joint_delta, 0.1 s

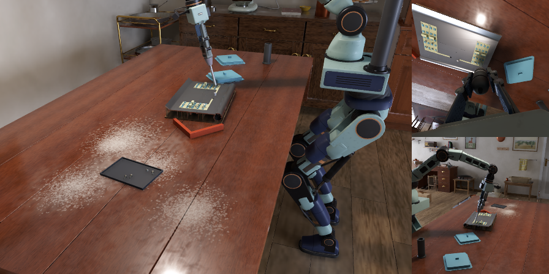R joints -2 47 21 66 -12 85 -18, 560 131 182, -25 -4 -97, 61 -78 -13, 36. Torso joints 304. Base. Camera 100 1425 554, 29 -82 -49, -94 -34 0

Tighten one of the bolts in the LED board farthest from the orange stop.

R508470499547507462519464
